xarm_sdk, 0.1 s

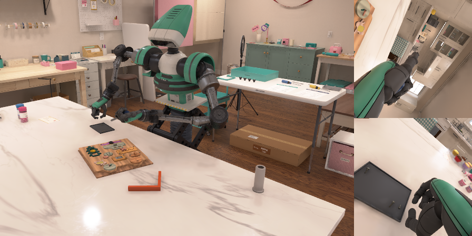R 365 -343 35, 6 0 -100, 99 -16 6, 3, tips 18 34 106, 18 60 108, 7 43 74, -10 40 66, -21 39 60. L 555 111 270, 55 -39 74, -83 -13 54, 0, tips 64 -95 80, 22 -37 73, 5 -37 74, -11 -30 66, -28 -39 71. Base. Camera 1410 1269 713, -70 -63 -34, -68 74 2
right.set_servo_cartesian([365.2, -343.0, 35.1, 176.7, -0.6, 81.1])
right.set_gripper_position(28)
right.move_thumb(17.5, 33.6, 106.3)
right.move_index(18.4, 60.1, 108.2)
right.move_middle(6.6, 43.4, 73.6)
right.move_ring(-9.5, 40.3, 65.7)
right.move_little(-21.4, 38.6, 59.8)
left.set_servo_cartesian([555.1, 111.0, 269.8, 36.2, -23.1, 83.1])
left.set_gripper_position(0)
left.move_thumb(64.4, -95.4, 79.6)
left.move_index(21.9, -37.2, 73.1)
left.move_middle(4.9, -36.9, 73.6)
left.move_ring(-10.9, -30.0, 66.3)
left.move_little(-27.9, -39.4, 71.0)
base.move(0.0, 0.0, 0.0)

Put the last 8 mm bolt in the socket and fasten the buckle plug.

right.set_servo_cartesian([365.5, -343.3, 36.8, 176.6, -0.6, 81.1])
right.set_gripper_position(27)
right.move_thumb(17.6, 34.0, 106.3)
right.move_index(18.2, 59.4, 108.1)
right.move_middle(6.6, 44.0, 73.0)
right.move_ring(-9.5, 39.8, 65.1)
right.move_little(-21.3, 38.6, 59.9)
left.set_servo_cartesian([555.2, 111.0, 273.5, 36.0, -22.6, 83.2])
left.move_thumb(64.8, -95.7, 79.8)
left.move_index(22.0, -38.8, 67.7)
left.move_middle(4.9, -38.3, 67.9)
left.move_ring(-11.1, -32.0, 62.4)
left.move_little(-28.1, -40.2, 69.2)
